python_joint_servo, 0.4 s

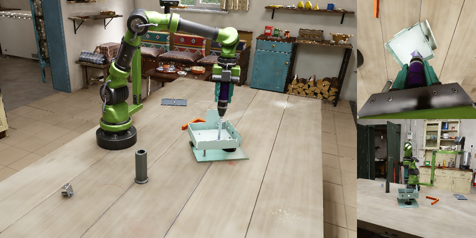R joints 17 22 41 86 -43 93 71, 418 99 997, 1 -2 -100, 96 28 0, 37. Camera 668 -895 1361, -36 84 -41, 91 41 4
arm.servo_j([0.291, 0.381, 0.707, 1.498, -0.751, 1.629, 1.248])
arm.gripper.move(0.037)

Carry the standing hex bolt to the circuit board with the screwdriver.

arm.servo_j([0.290, 0.385, 0.705, 1.503, -0.748, 1.617, 1.254])
arm.gripper.move(0.001)
